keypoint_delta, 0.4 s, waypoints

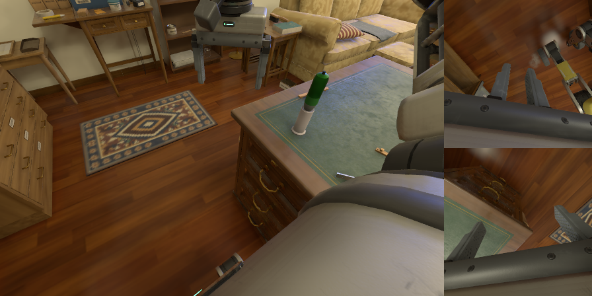R 16 203 359, 0 100 0, -98 0 19, 110. L -404 206 72, 1 100 0, 98 -1 -19, 25. Base. Head -34 50. Camera 461, 0 77 64, 100 0 0

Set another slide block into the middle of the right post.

R500500499500500502500500501 L500500499496499502505499500 B558500501 E502500
